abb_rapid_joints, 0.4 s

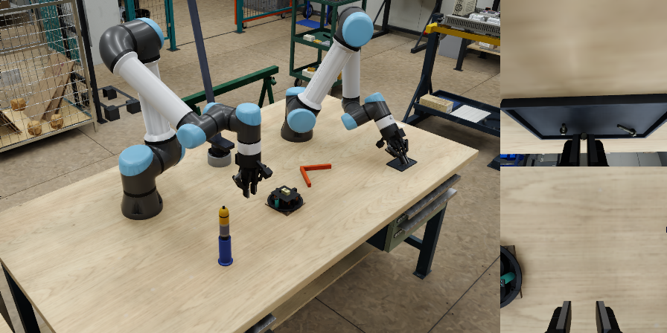R joints 13 -8 128 121 91 14, 404 -203 151, 2 0 -100, -2 -100 0, 24. L joints -46 27 147 205 57 138, 547 541 31, 69 -7 -72, 10 100 0, 6. Camera 1393 -1133 1067, -62 59 -52, 69 73 0
T_ROB_R: MoveAbsJ [13.4,-8.3,128.1,121.2,90.7,14.4], vmax, fine, tool0;
T_ROB_R: g_MoveTo 23.7;
T_ROB_L: MoveAbsJ [-46.0,26.8,146.7,204.5,57.1,137.7], vmax, fine, tool0;
T_ROB_L: g_MoveTo 6.1;

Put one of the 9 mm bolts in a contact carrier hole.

T_ROB_R: MoveAbsJ [13.5,-8.2,128.0,121.1,90.8,14.5], vmax, fine, tool0;
T_ROB_L: MoveAbsJ [-45.3,10.3,149.3,190.5,57.4,130.5], vmax, fine, tool0;
